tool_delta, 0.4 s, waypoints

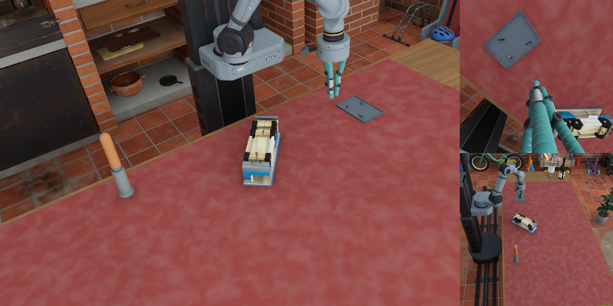R 249 788 1239, 1 100 0, 57 -1 -82, 11. Base. Camera 906, -8 63 77, 99 13 0

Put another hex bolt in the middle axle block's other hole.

R617511523500500460499 B500500500
